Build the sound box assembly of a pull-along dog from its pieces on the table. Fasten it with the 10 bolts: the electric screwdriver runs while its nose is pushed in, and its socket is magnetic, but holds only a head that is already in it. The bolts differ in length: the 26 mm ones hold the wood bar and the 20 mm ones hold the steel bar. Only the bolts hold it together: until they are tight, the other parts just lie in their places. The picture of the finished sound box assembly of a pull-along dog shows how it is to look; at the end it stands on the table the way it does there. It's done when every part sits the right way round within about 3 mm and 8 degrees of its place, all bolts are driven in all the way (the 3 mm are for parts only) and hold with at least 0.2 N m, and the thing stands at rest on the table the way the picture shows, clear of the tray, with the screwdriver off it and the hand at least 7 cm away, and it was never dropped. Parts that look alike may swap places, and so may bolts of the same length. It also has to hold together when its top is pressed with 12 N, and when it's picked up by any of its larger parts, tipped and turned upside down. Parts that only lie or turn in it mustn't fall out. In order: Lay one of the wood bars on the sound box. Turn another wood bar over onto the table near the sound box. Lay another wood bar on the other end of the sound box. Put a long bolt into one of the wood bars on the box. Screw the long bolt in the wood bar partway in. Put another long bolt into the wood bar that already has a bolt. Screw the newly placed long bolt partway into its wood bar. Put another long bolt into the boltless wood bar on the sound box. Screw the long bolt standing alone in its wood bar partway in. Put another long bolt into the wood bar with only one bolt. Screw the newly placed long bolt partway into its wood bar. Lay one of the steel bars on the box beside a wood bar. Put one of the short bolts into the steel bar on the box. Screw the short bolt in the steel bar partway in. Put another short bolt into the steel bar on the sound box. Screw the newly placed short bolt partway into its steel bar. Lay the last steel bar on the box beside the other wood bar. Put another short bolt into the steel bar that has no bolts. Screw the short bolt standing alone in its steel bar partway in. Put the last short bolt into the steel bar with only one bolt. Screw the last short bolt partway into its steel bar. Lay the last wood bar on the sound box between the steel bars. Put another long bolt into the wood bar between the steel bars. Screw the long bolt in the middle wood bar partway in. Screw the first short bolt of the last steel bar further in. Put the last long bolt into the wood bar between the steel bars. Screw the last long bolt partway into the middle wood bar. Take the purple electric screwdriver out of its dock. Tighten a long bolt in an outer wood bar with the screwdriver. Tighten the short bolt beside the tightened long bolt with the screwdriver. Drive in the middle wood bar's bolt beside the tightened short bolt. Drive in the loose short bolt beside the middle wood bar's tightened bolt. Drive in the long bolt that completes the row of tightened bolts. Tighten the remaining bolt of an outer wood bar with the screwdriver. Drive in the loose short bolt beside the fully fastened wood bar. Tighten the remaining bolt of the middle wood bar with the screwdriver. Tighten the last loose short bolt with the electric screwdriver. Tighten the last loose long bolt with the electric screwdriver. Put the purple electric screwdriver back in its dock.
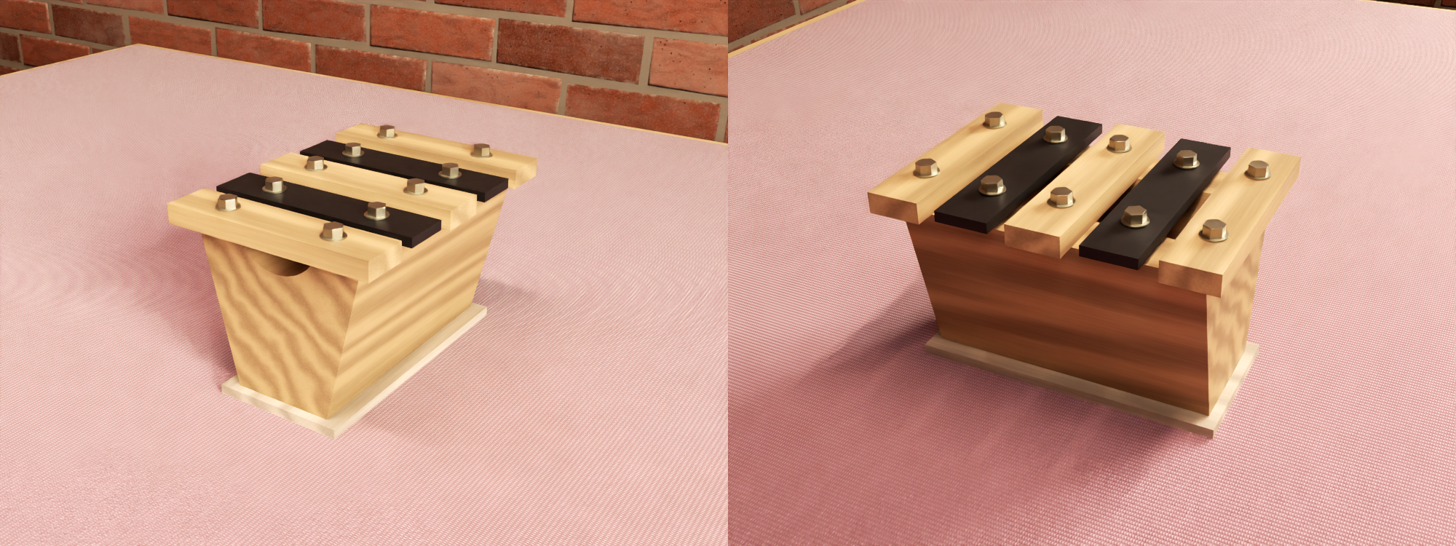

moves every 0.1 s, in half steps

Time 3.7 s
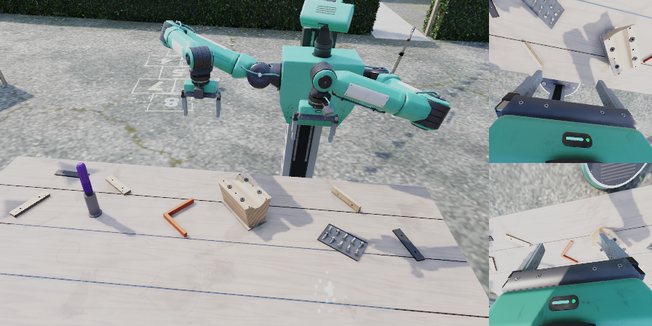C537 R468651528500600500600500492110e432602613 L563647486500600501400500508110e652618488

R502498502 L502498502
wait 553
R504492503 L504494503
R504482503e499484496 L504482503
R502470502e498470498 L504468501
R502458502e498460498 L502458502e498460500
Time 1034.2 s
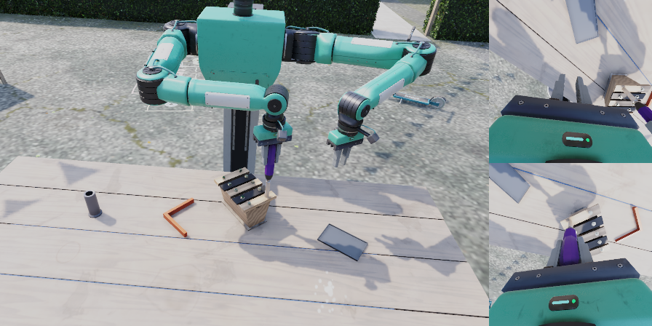C537 R528659468500600499406500465029e437605490 L587665476500600501410500456022e655592538

R499486504
R499486504
R499474506
R496462511498498498500
R487460526494498497500
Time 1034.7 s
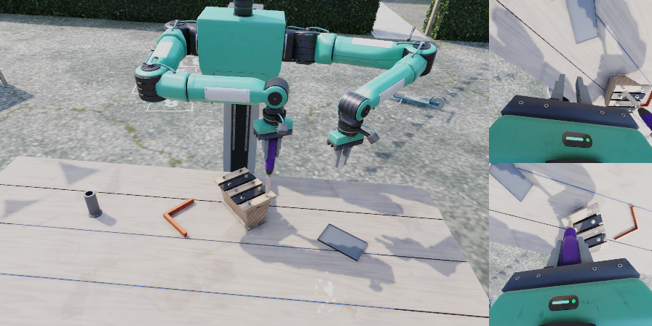C537 R528653469501600499407501464029e437603490 L588665476500600501410500456022e655592538

R473462544489500496500
R465482552487500495500
R465508552489500496500
R474524540493500497500
R487524524496500499500
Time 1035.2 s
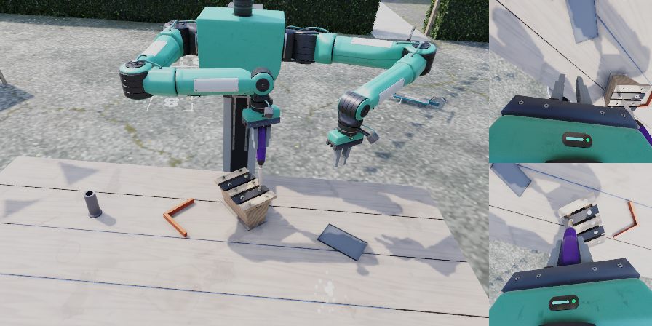C537 R521653481505599489407501464029e425602491 L587665476500600501410500456022e655592538

R495516513
hold
hold
hold
hold
hold
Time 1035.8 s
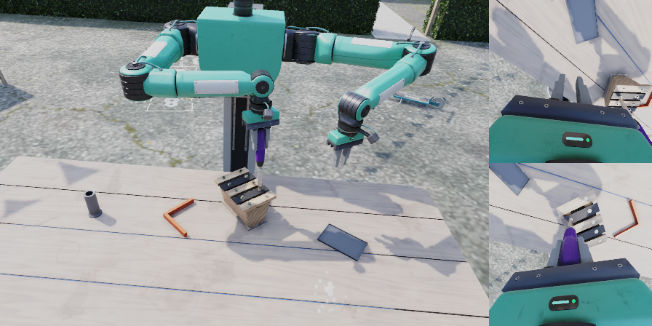C537 R521655482505599488406500465029e425603491 L587665476500600501410500456022e655592538

hold
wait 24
R498498502
R496500499
R494502497500500498500
R494504497
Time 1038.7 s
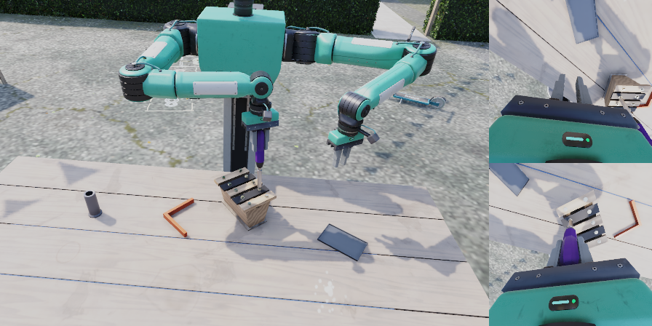C537 R520656481505599489406501465029e425603491 L587665476500600501410500456022e655592538

R496504499
hold
R498502502
R498502500
R498502498
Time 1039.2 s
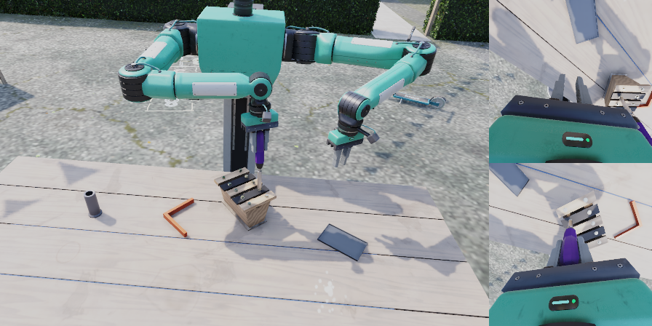C537 R520656480506599489407501464029e424604491 L587665476500600501410500456022e655592538

R498502498
R498502498
R501502496
R501502496502500502500
R503500494504500503500
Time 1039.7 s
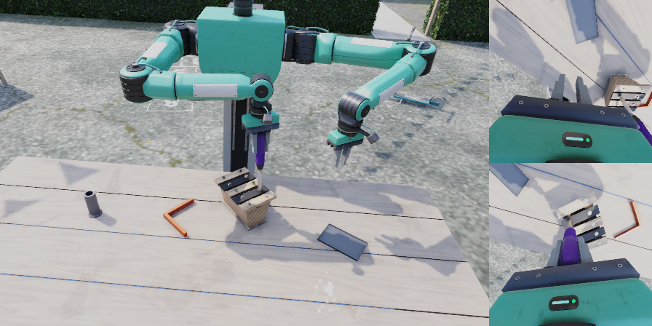C537 R521657479505599491407501464029e425604491 L587665476500600501410500456022e655592538

R503500493506500503500
R502500490507500503500
R502500490508500502500
R502498490508500502500
R502500492506500503500
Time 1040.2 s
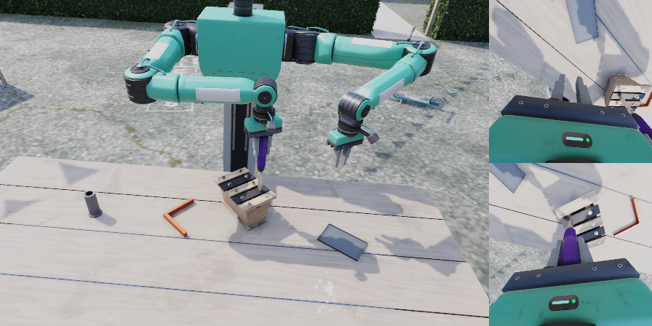C537 R522657476502600500407501464029e428605491 L587665476500600501410500456022e655592538

hold
hold
R498500502
hold
hold
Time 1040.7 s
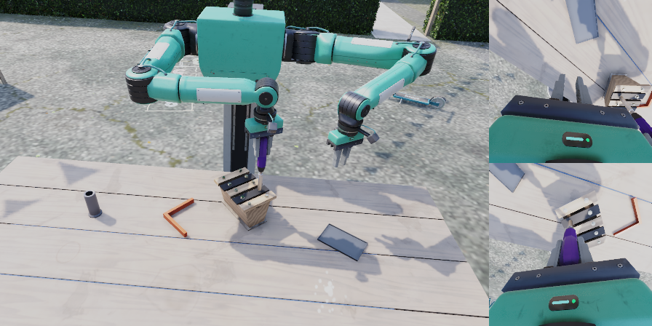C537 R522657476501600500407501464029e429605491 L587665476500600501410500456022e655592538

R498502502
R498506502
hold
R498504502
R498506502
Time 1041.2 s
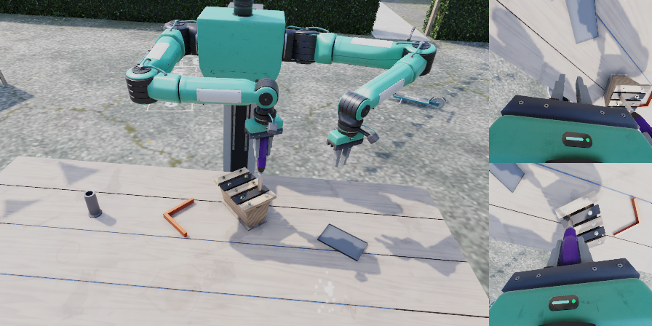C537 R522658476501600500407501464029e429605491 L587665476500600501410500456022e655592538

hold
R498506502
R498506502
R498506502
R498506502
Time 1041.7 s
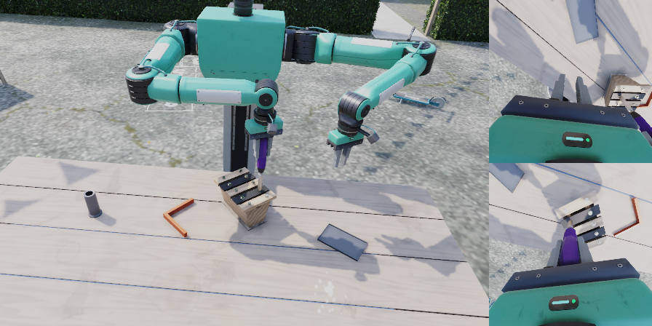C537 R522658476501600500407501464029e429605491 L587665476500600501410500456022e655592538

R498508502
hold
hold
R498506502
hold
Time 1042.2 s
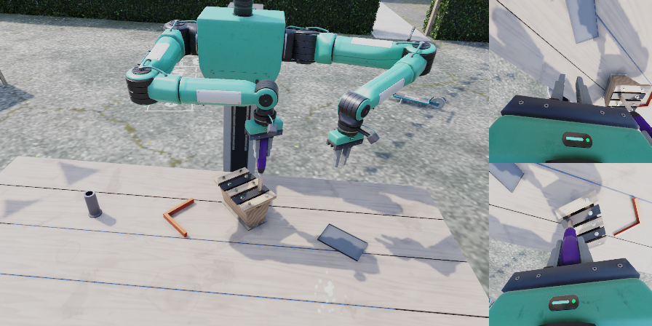C537 R522659476501600500407501464029e429606491 L587665476500600501410500456022e655592538

R498508502
hold
hold
hold
R498506502
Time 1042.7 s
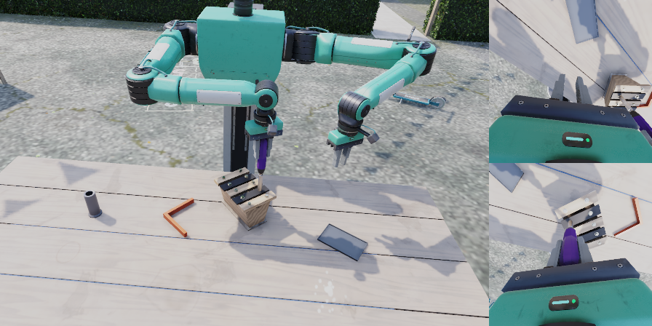C537 R522659476501600500407501464029e429606491 L587665476500600501410500456022e655592538

R498508502
hold
hold
R498506502
R498508502
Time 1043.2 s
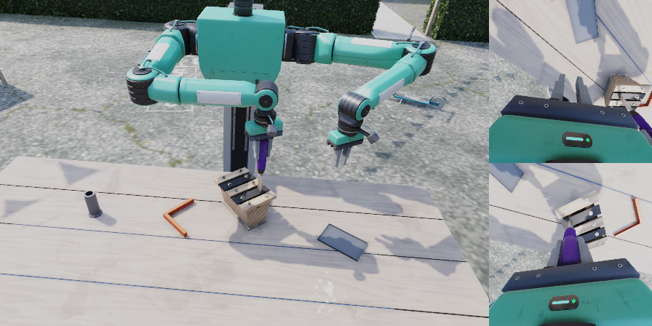C537 R522659476501600500407501464029e430606491 L587665476500600501410500456022e655592538

hold
hold
hold
hold
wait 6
R498502502
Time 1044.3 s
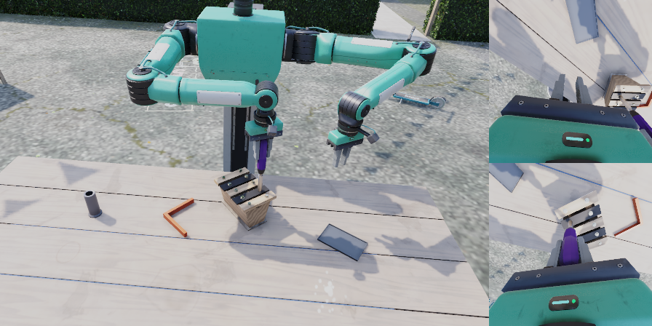C537 R522660476501600500407501464029e430606491 L587665476500600501410500456022e655592538

R498494502
R498488502
R500486502
R497478506498506500500
R495468513496514501500
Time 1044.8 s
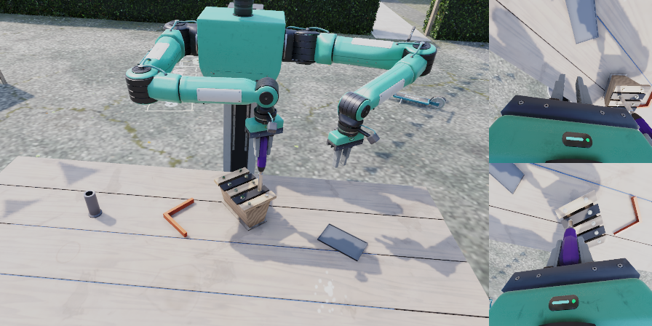C537 R522656476501600499405501467029e429605491 L588665476500600501410500456022e655592538

R491472527492526500500
R490484543490542500500
R486494552488550500500
R484496552488550500500
R484498542490542498500
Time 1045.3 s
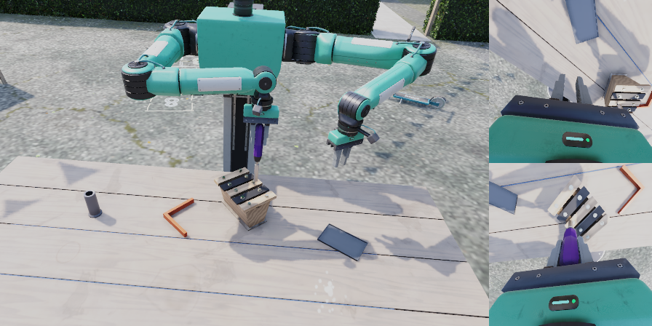C537 R519654488499599489400500507029e427602491 L587665476500600501410500456022e655592538

R489504526494528499500
R493506515496514499500
hold
R497498504500500500500
hold
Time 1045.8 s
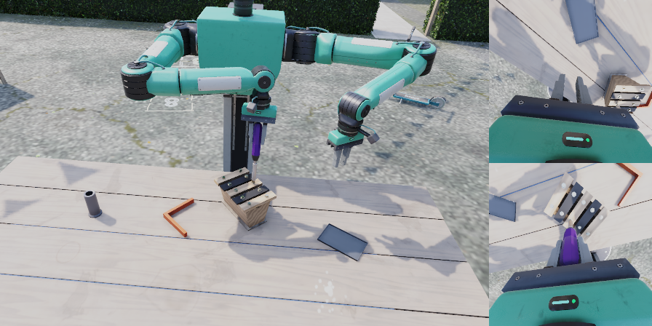C537 R518655490498599487401500516029e426602491 L587665476500600501410500456022e655592538

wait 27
R496498501
R492498498502500498500
R493500497
R494500499
hold
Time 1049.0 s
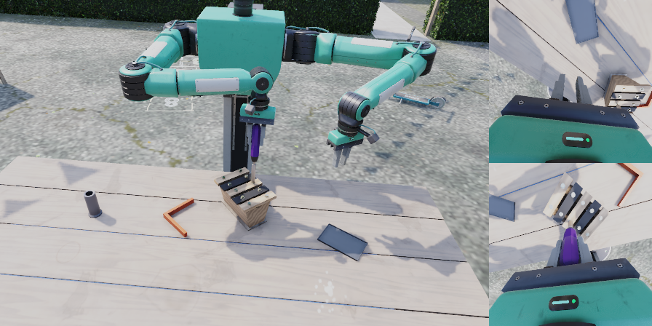C537 R517656489499599488401501516029e425603491 L587665476500600501410500456022e655592538

R498498502
hold
R500498502
R498498500
hold
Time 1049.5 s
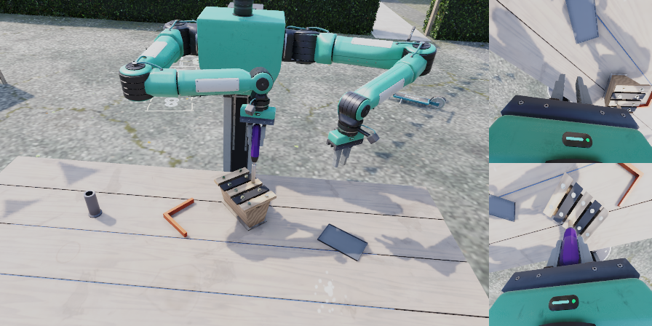C537 R517656489499599488401501516029e425603491 L587665476500600501410500456022e655592538

R496500497
R497500495502500500500
R495500493504500501500
R496500491506500499500
R494500489506500499500
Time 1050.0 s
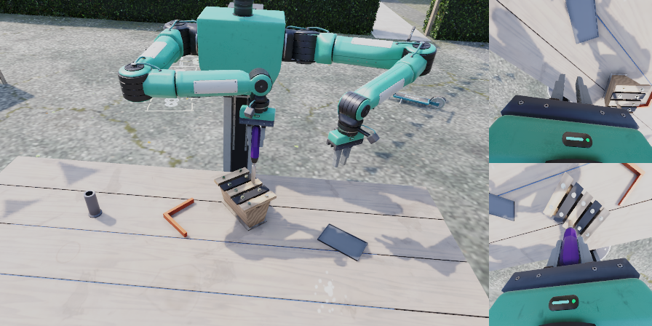C537 R517656487500600493401501516029e424604491 L587665476500600501410500456022e655592538

R494500491508500500500
R496496491508502500500
R496496491506500499500
R497496495504500501500
R496496499
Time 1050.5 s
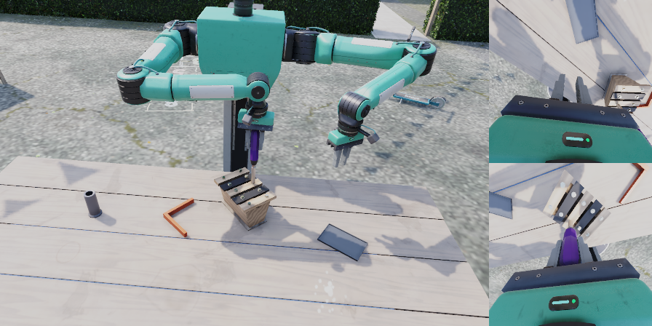C537 R516656484501600501401501516029e423606492 L587665476500600501410500456022e655592538

hold
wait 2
R498498502
R498502502
R498506502
R498512502
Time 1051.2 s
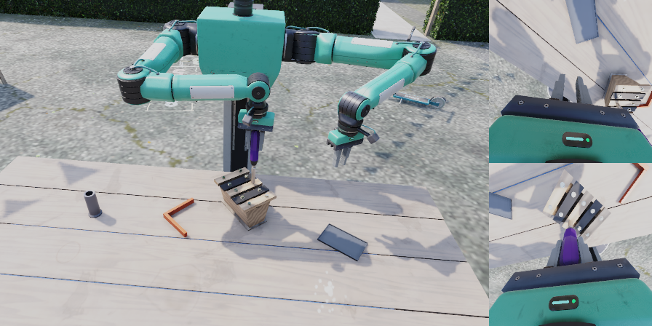C537 R516657484501600500401501516029e423606492 L587665476500600501410500456022e655592538

hold
hold
R496506501
R496508501
hold
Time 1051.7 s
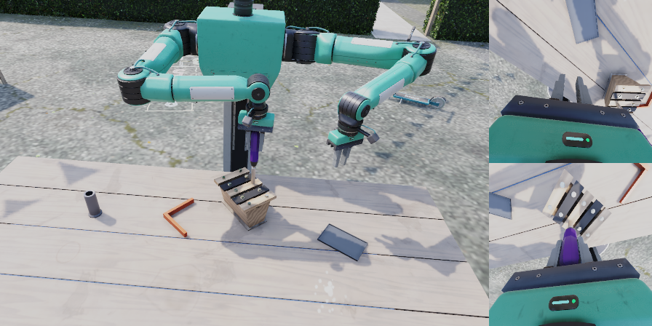C537 R516658484501600500401501516029e423607492 L587665476500600501410500456022e655592538

hold
R496508501
hold
hold
R498508502
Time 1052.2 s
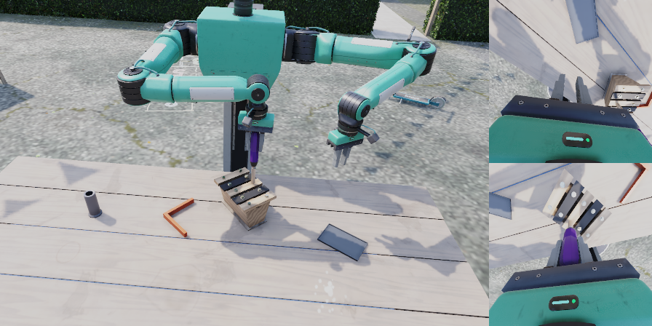C537 R516658484501600500401501516029e423607492 L587665476500600501410500456022e655592538

hold
hold
R496508501
hold
hold
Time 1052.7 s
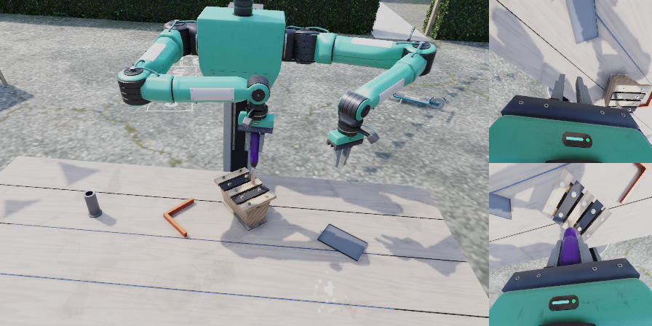C537 R516659484501600500401501516029e423607492 L587665476500600501410500456022e655592538

hold
R496508499
hold
R496508501
hold
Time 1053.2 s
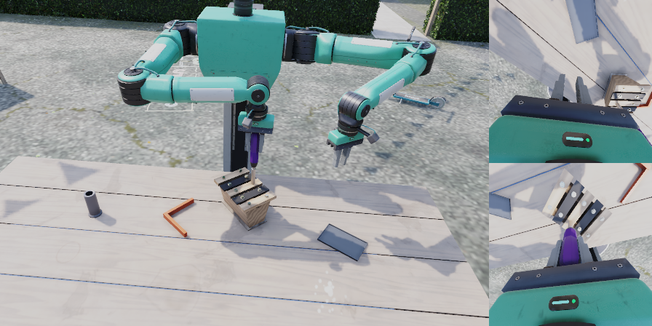C537 R516659484501600501401501516029e423607492 L587665476500600501410500456022e655592538

R496508501
hold
R496508501
hold
R496508501
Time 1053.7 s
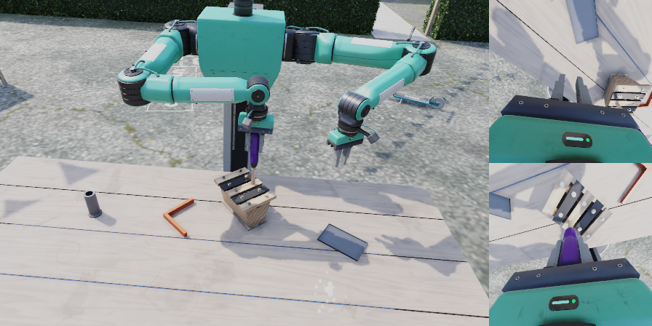C537 R516659484501600500401501516029e423608492 L588665476500600501410500456022e655592538

hold
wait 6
R496502501
R496492501
R496486501
R496484501
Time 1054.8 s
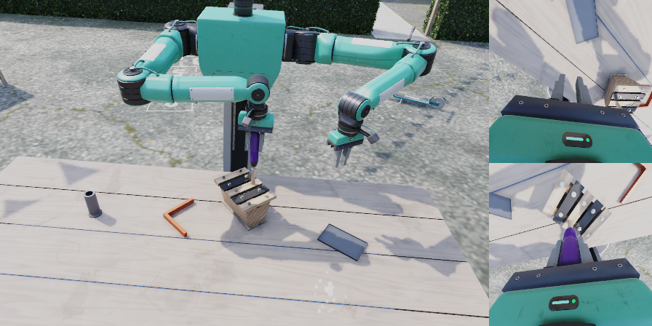C537 R516658484501600501401501516029e423607492 L588665476500600501410500456022e655593538

R495472505
R494464511495500503500
R490462529491500502500
R485466546487500502500
R484484554485500503500
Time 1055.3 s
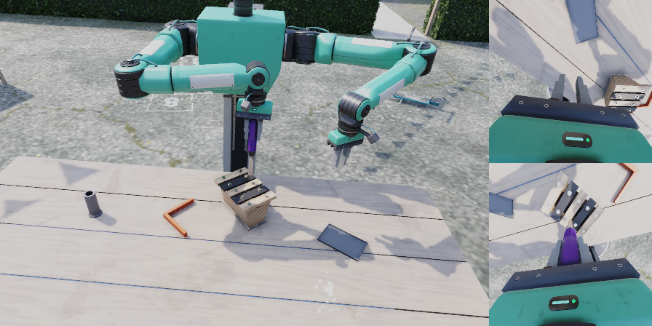C537 R514650491499600493401501517029e422601492 L587665476500600501410500456022e655592538

R485508556487498504500
R488522542491500502500
R491524525496500501500
R496516511
hold
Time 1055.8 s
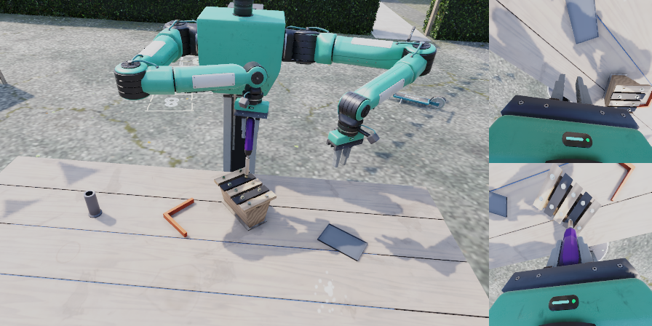C537 R512655498498599487401500516029e421602492 L587665476500600501410500456022e655592538

R499498504
hold
hold
R497498504
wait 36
R498496502
R496498499500500498500
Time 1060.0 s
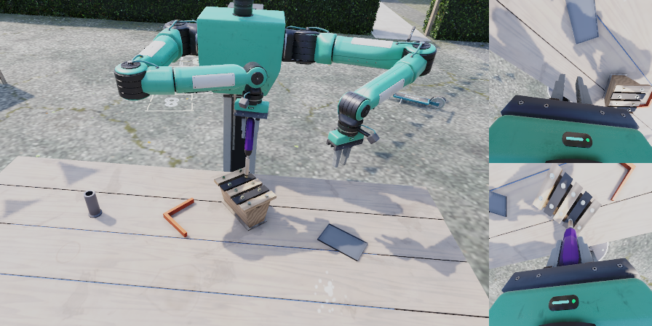C537 R512655498498599487401500516029e421602492 L587665476500600501410500456022e655592538

R494502497
R494504499
R496502501
R498500502
R498502502
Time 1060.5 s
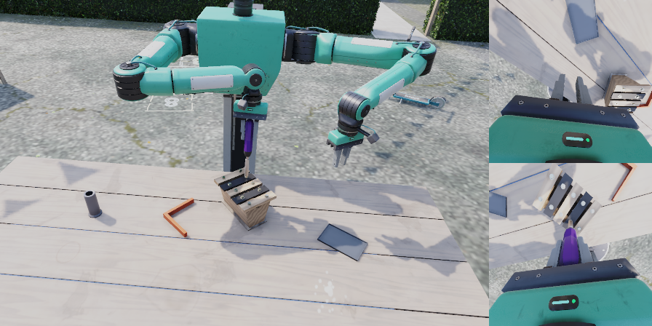C537 R511656497499599488401500516029e420603492 L587665476500600501410500456022e655592538

hold
R496502499
hold
R496502497500500500500
R494502497500500500500
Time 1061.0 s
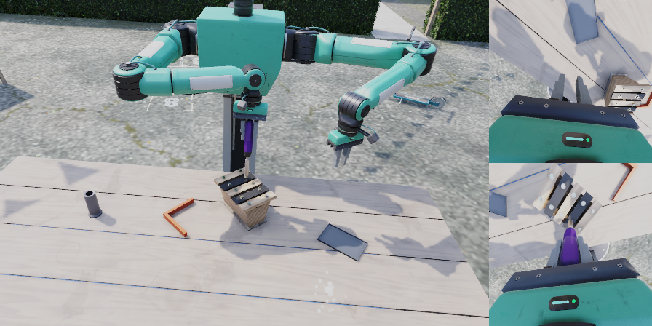C537 R511656497499599489401501516029e420604492 L587665476500600501410500456022e655592538

R495502495502500500500
R496502491504500501500
R496502489506500499500
R494502489506500499500
R494504489506500499500
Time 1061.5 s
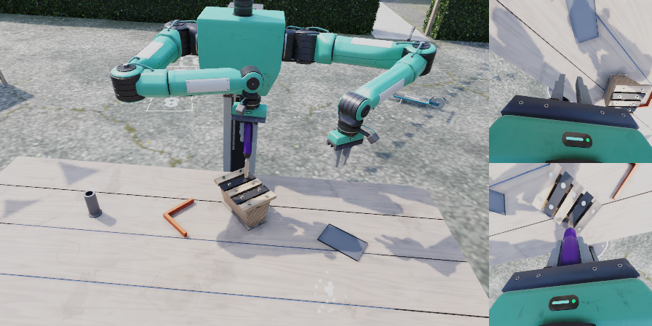C537 R511656494501600495401501515029e418605492 L587665476500600501410500456022e655592538

R494504489508502500500
R494504491506502499500
R495504495504500501500
R496502499
hold
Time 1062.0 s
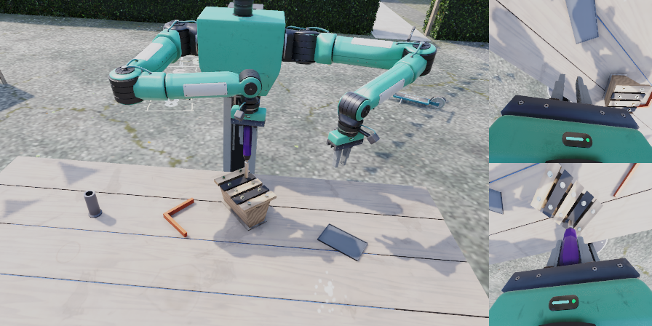C537 R510657492501600501401501516029e417607493 L588665476500600501410500456022e655592538

hold
hold
R496500501
R496504501
R496508501
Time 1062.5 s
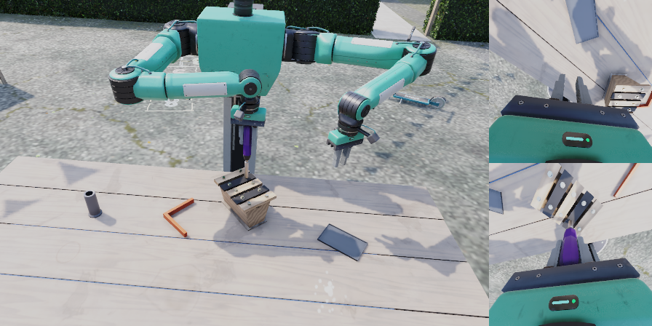C537 R510658492502600501401502516029e416607493 L587665476500600501410500456022e655592538

hold
hold
R496506501
R496508501
hold
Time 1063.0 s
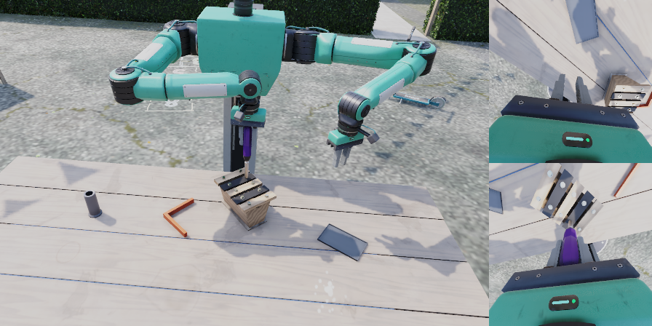C537 R510658492502600501401502516029e416607493 L587665476500600501410500456022e655592538

hold
R496506501
R496508501
hold
hold
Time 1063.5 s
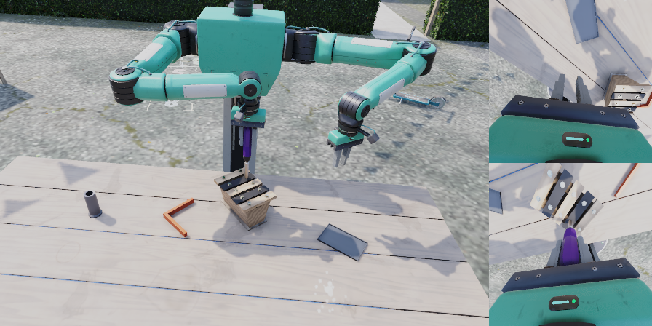C537 R510659493502600501401502516029e416608493 L587665476500600501410500456022e655592538

R496506501
R496508501
hold
hold
R496508501
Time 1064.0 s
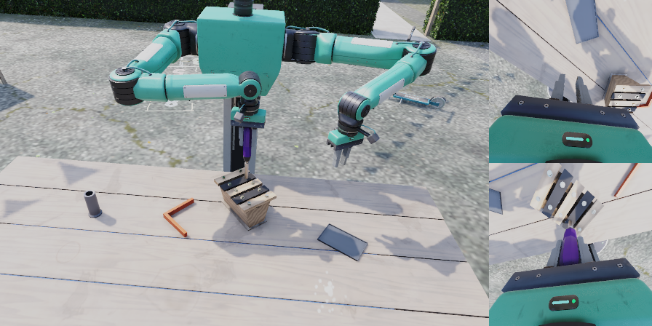C537 R510659492502600501401502516029e416608493 L587665476500600501410500456022e655592538

hold
hold
hold
R496508501
hold
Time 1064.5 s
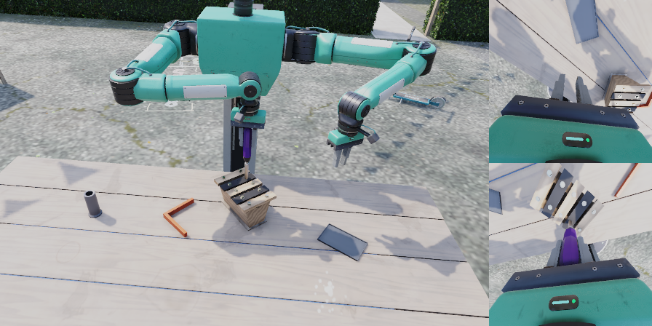C537 R510659492502600501401502516029e416608493 L587665476500600501410500456022e655592538

hold
hold
R496508501
hold
hold
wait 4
